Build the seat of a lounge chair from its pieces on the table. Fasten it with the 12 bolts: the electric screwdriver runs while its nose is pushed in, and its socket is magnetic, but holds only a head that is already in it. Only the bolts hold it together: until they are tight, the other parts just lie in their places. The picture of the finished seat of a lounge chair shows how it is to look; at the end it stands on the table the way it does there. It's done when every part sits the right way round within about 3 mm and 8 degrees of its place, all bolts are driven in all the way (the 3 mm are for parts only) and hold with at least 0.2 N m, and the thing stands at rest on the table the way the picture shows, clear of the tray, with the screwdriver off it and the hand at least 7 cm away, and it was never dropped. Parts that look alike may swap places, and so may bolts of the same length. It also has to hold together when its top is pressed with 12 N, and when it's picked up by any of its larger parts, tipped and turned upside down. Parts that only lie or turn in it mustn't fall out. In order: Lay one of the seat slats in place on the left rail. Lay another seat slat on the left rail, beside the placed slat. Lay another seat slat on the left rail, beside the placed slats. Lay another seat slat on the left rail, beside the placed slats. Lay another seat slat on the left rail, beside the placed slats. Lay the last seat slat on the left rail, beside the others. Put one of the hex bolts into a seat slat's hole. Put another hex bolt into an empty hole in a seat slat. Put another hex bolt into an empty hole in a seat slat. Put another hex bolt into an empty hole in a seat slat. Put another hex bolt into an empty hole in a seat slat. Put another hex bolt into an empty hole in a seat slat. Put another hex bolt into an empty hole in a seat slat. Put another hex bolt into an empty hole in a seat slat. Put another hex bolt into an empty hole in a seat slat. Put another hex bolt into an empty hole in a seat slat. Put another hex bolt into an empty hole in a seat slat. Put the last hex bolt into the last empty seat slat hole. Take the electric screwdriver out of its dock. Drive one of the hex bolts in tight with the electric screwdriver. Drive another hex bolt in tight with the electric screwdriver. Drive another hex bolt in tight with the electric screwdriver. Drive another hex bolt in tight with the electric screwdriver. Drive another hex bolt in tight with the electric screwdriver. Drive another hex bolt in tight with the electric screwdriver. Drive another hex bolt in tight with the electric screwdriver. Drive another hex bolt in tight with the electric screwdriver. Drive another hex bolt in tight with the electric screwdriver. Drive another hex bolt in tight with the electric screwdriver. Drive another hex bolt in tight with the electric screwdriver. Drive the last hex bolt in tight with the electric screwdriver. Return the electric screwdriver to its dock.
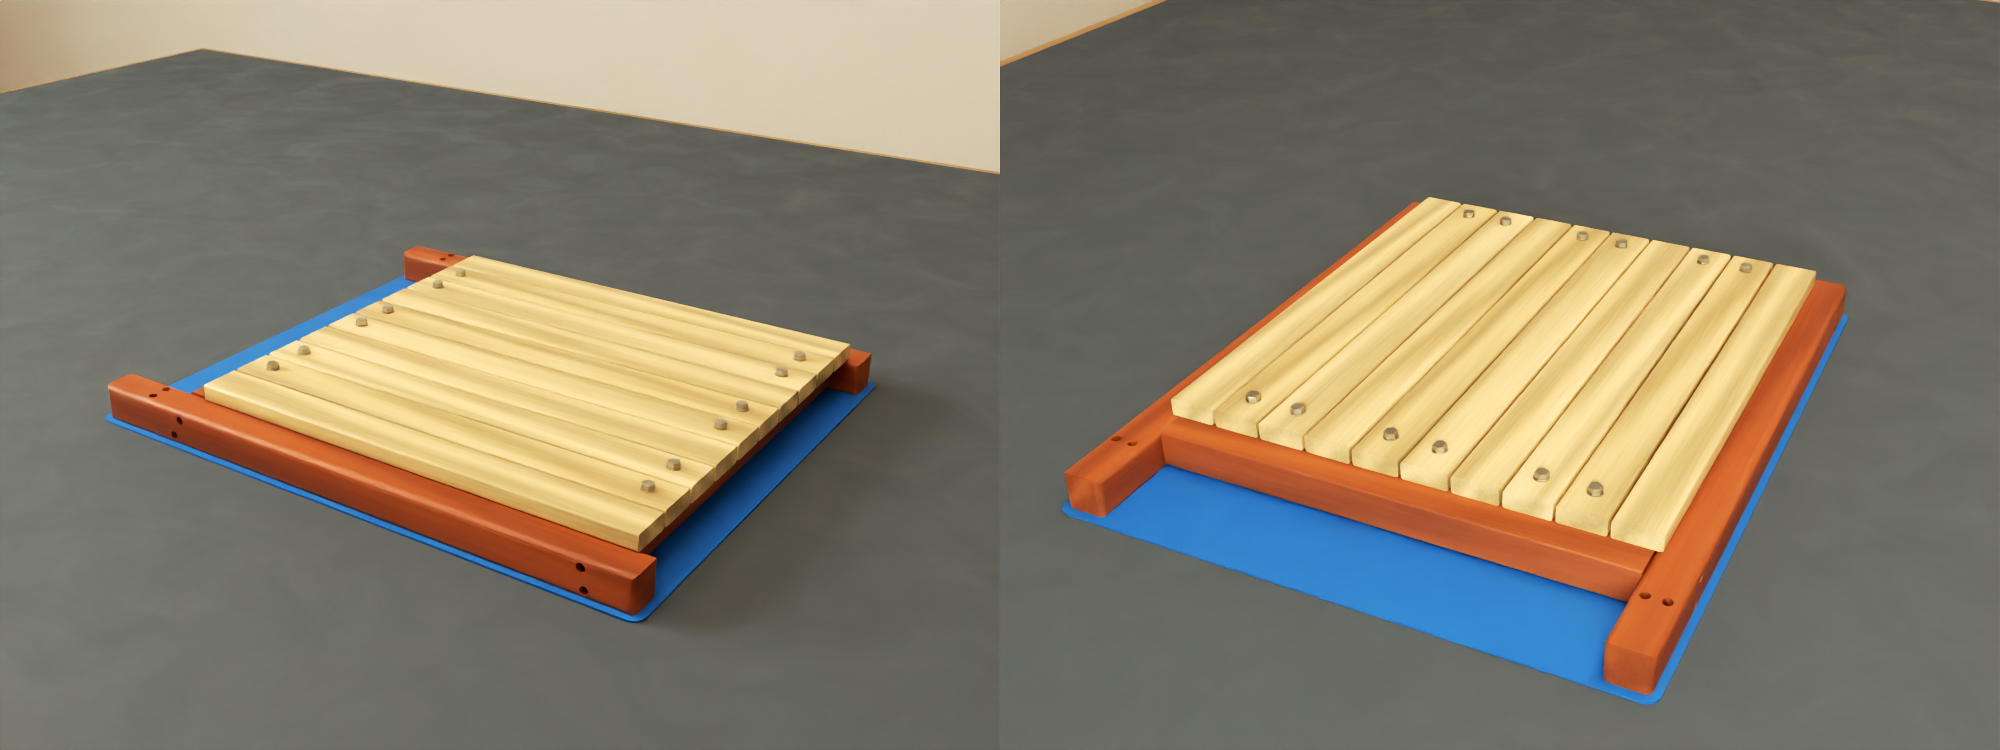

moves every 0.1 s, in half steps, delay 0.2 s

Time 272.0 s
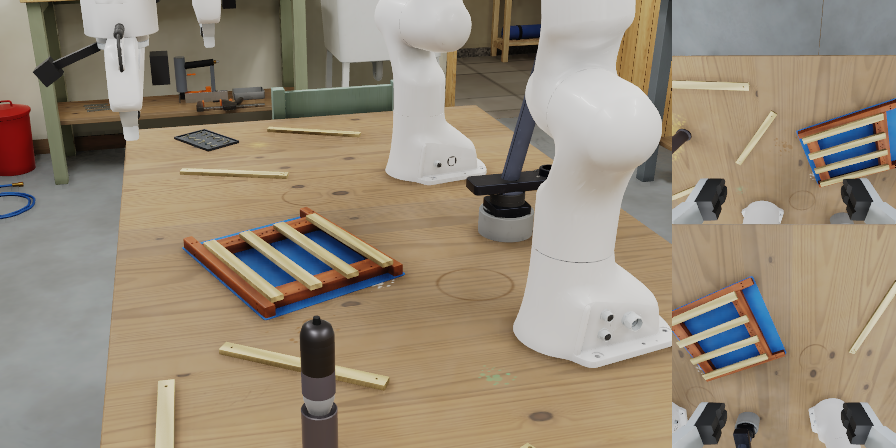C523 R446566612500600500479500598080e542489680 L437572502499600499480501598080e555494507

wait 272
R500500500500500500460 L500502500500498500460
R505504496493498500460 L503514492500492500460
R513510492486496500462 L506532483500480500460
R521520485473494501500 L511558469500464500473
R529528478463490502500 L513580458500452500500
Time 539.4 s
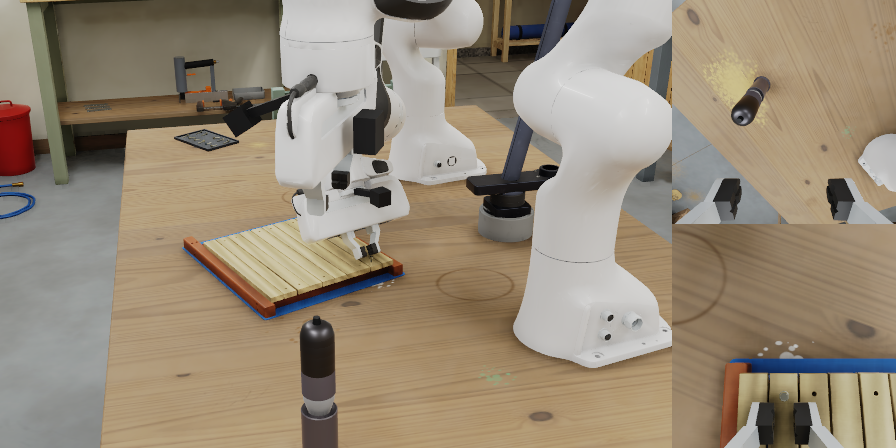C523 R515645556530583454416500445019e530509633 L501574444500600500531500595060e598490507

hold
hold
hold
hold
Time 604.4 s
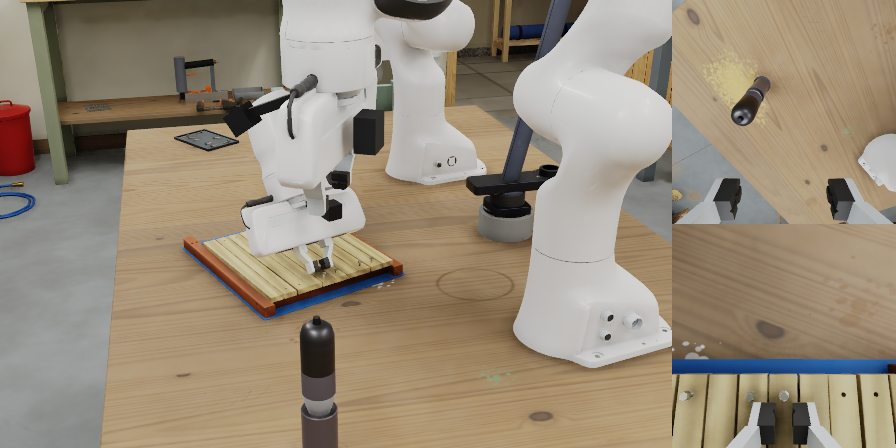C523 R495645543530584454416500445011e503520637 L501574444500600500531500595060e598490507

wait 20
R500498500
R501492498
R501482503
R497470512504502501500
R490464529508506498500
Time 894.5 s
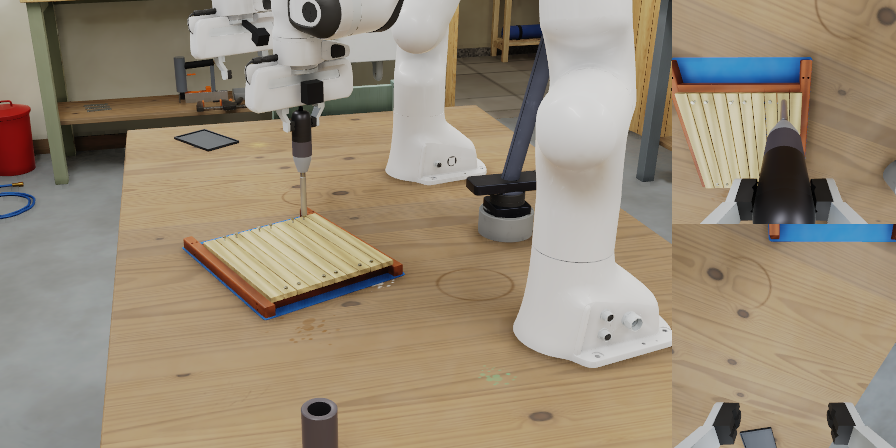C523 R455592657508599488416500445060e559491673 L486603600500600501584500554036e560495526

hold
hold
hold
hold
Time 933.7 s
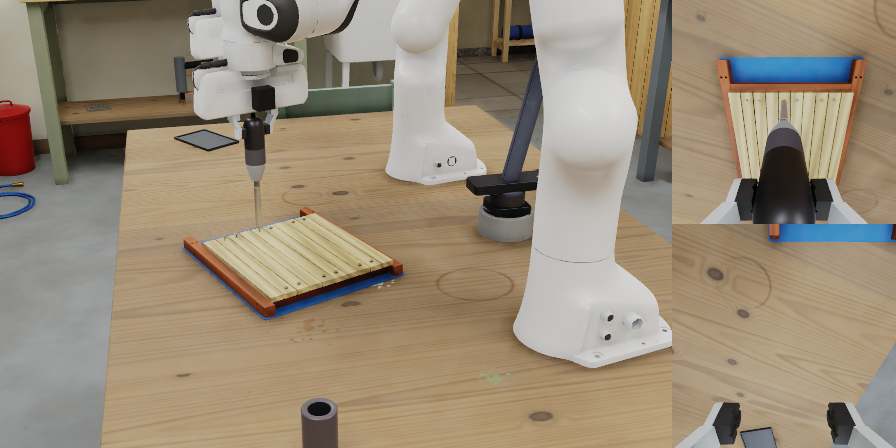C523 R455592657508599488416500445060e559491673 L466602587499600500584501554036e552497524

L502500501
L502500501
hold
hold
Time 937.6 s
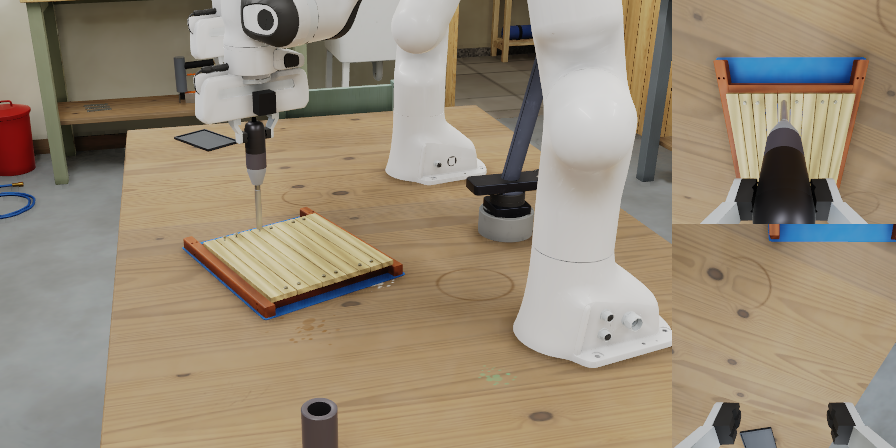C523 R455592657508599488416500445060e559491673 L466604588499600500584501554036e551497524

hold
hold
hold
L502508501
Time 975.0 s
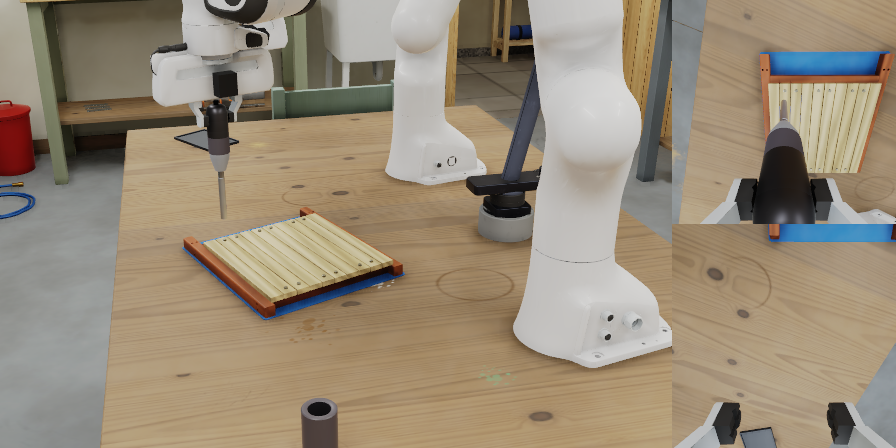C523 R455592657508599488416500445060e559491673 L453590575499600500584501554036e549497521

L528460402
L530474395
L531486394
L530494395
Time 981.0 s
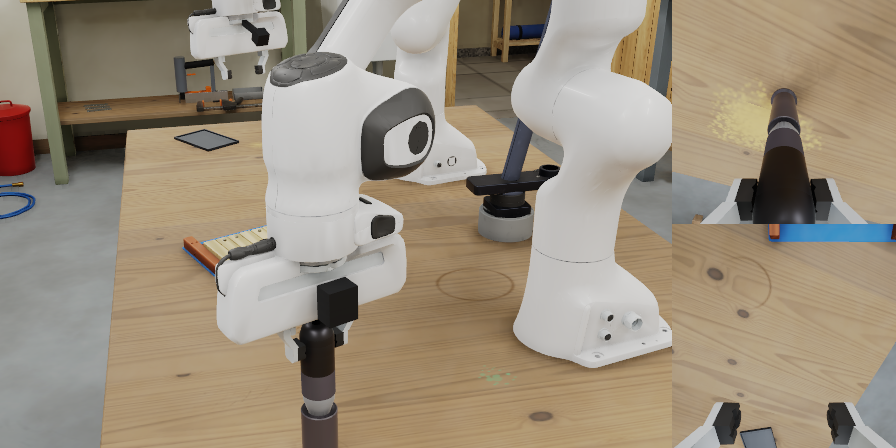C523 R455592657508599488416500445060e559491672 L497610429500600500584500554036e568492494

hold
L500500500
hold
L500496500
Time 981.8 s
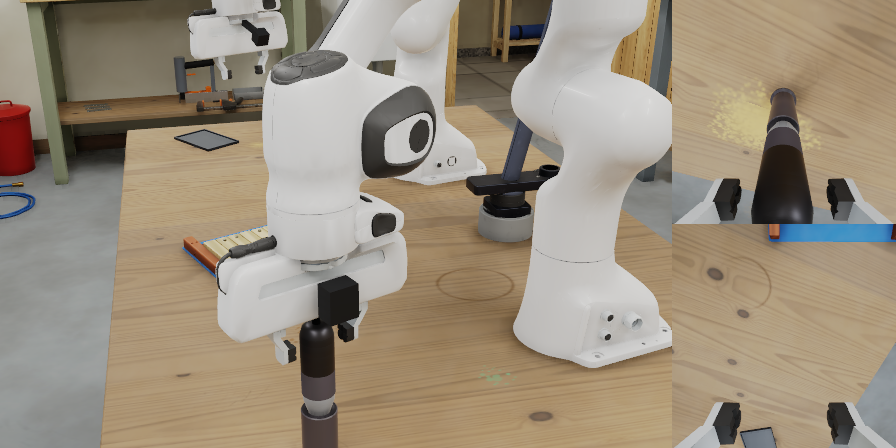C523 R455592657508599488416500445060e559491672 L497609429500600500584500554060e569491495

L498416499
L501424498
L501440498
L500460500
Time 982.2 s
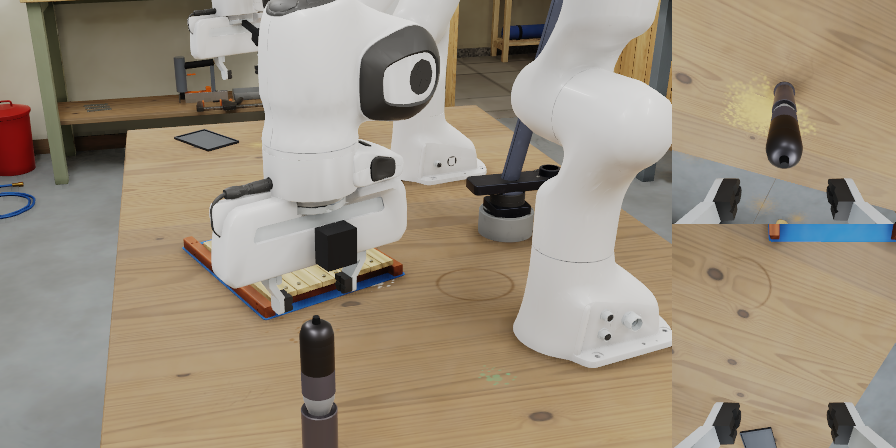C523 R455592657508599488416500445060e559491672 L496593429500600500584501554060e577490498

L500482500
hold
hold
hold
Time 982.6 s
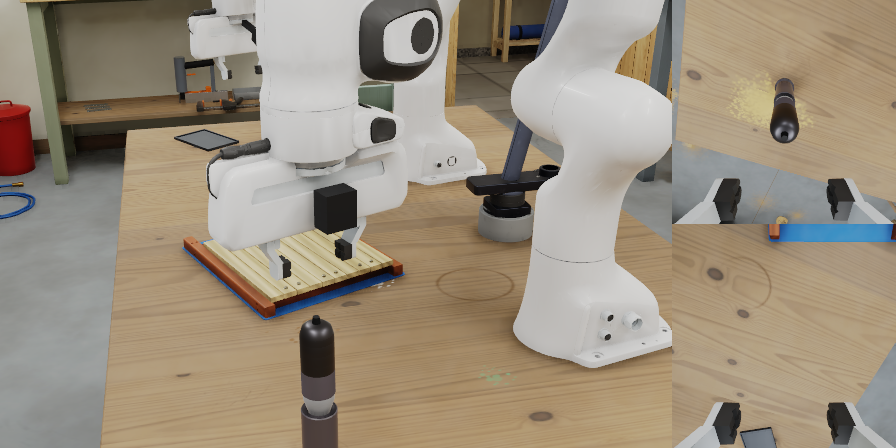C523 R455592657508599488416500445060e559491672 L496586429500600500584500554060e582489500

L500500500
hold
hold
hold
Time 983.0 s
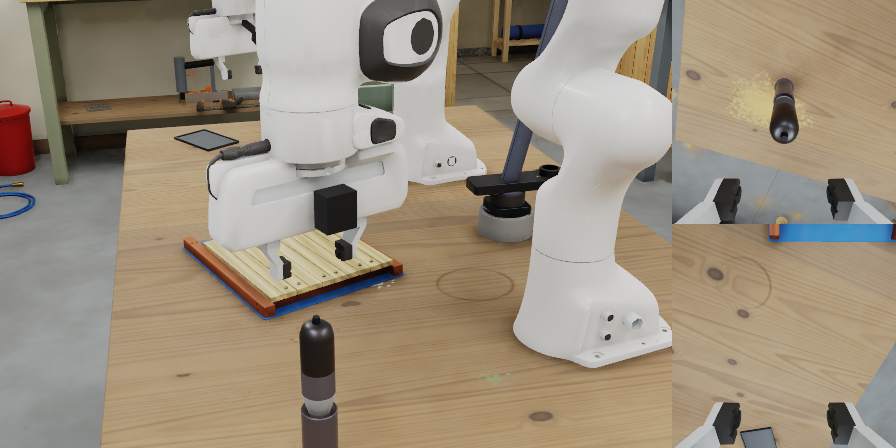C523 R455592657508599488416500445060e559491672 L496586429500600500584500554060e582489500

hold
hold
hold
hold
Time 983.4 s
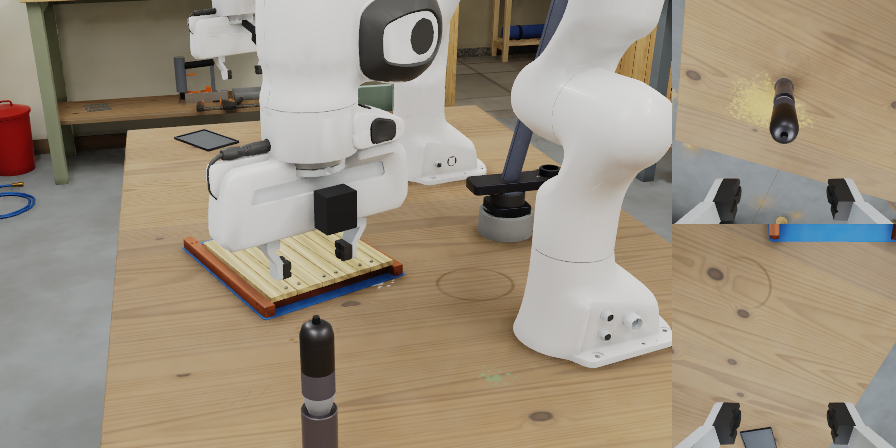C523 R455592657508599488416500445060e559491672 L496586429500600500584500554060e582489500

done
